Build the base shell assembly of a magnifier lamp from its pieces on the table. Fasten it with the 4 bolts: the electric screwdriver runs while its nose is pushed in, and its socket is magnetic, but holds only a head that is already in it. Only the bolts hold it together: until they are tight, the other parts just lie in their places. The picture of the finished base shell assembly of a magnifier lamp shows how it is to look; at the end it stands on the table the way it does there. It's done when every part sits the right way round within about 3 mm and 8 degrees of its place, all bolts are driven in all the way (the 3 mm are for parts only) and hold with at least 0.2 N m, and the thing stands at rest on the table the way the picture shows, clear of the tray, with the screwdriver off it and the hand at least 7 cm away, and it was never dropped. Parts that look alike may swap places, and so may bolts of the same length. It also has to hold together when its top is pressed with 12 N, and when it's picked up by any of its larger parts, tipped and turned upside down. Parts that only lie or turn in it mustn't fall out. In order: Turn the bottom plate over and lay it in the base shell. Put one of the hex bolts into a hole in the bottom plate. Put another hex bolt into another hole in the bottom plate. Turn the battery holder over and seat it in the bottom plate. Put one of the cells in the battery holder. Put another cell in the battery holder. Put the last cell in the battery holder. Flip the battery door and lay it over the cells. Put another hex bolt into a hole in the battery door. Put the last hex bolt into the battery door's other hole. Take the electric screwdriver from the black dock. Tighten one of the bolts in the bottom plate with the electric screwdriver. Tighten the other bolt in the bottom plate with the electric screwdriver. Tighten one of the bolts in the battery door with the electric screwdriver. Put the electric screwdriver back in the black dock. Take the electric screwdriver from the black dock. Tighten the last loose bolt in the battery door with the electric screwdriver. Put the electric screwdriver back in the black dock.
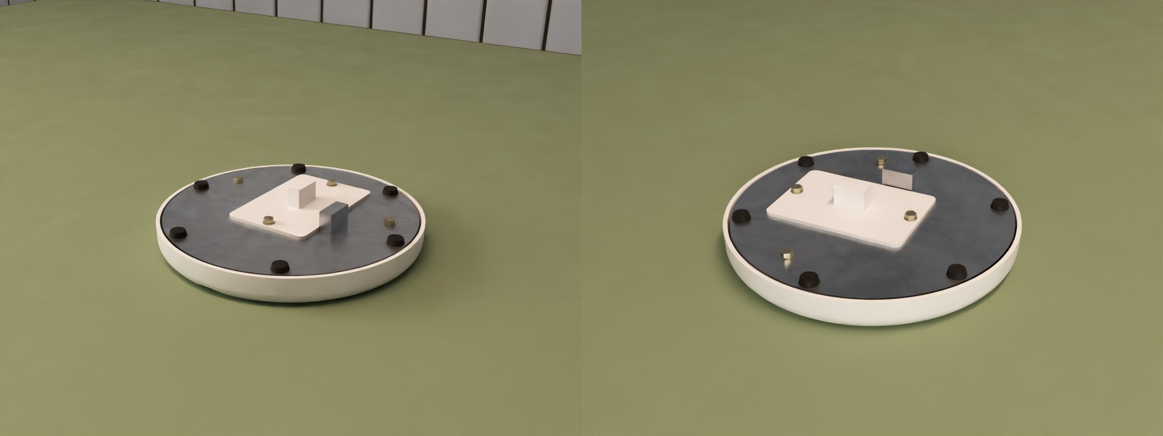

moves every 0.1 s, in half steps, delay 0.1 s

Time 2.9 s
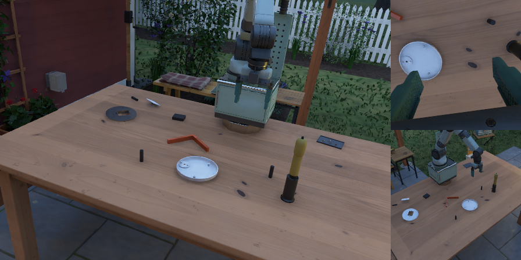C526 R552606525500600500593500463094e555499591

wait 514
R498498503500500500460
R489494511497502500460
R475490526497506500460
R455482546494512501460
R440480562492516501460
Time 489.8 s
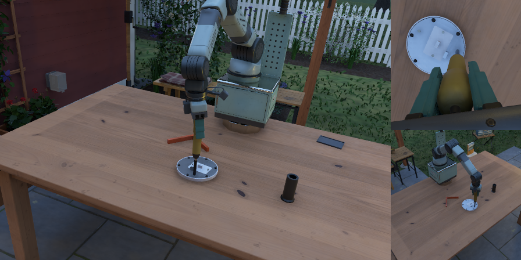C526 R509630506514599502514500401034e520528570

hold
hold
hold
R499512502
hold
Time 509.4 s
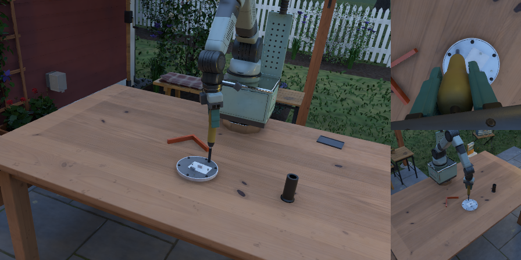C526 R522630529514599503518500402034e536511578

hold
hold
hold
hold
hold
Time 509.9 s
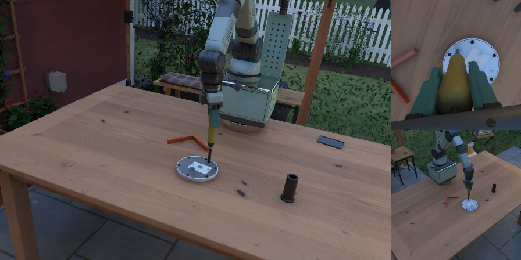C526 R522630529514599503518500402034e536511578

hold
hold
hold
R500510500
hold
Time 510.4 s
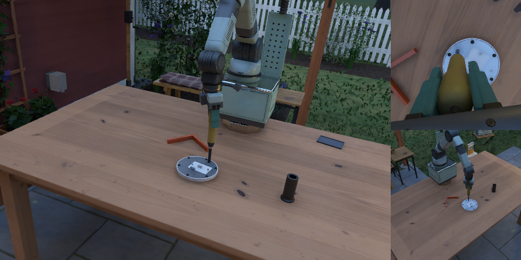C526 R522630529514599503518500402034e536512578

hold
hold
hold
hold
hold
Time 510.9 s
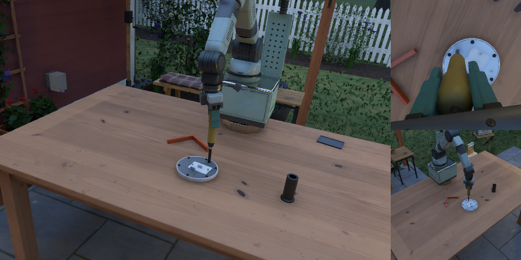C526 R522630529514599503519500402034e536512578

hold
hold
R499510502
hold
hold
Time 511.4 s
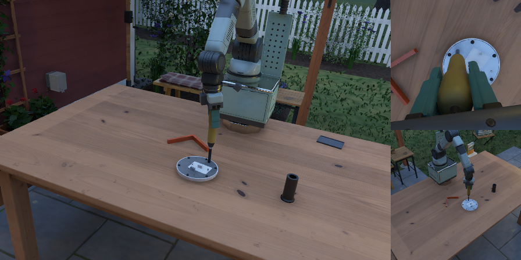C526 R522630529514599503518500402034e536512578

hold
hold
Re513504490
hold
hold
hold
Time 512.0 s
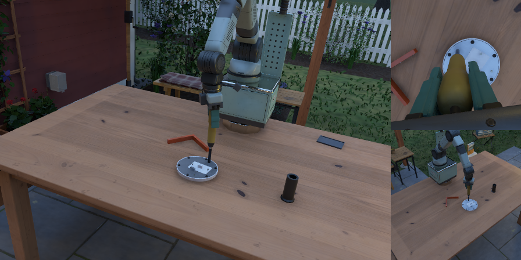C526 R522630529514599503518500402034e537512577

hold
R500508500
R499504502
R499498502499498502500
R499498502499494502500
